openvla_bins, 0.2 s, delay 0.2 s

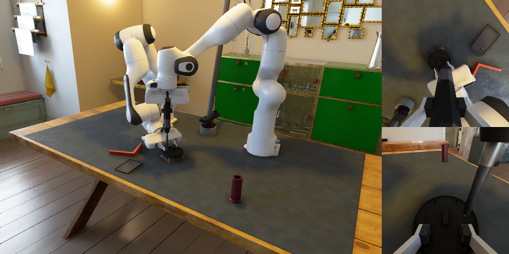R -108 101 1389, 55 59 -58, -80 19 -57, 44. L -111 -79 1278, -3 93 36, -99 1 -12, 32. Camera 633, 3 -94 -35

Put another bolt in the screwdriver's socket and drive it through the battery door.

128 128 128 128 128 128 141 128 133 129 128 128 128 0
